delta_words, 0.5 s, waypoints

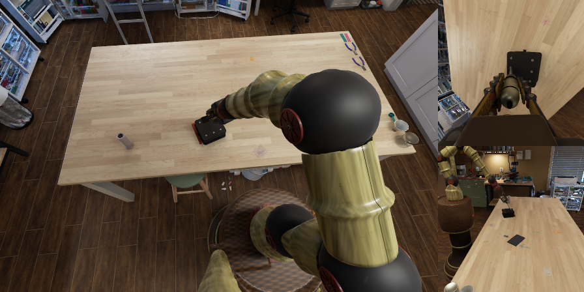R -25 773 507, -26 86 43, 43 51 -75, 32. Base. Camera 980, 0 91 42, 100 0 0

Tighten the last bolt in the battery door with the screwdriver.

R up 22 near 3 tipnear 4 cw 1 tipright 2 close 32
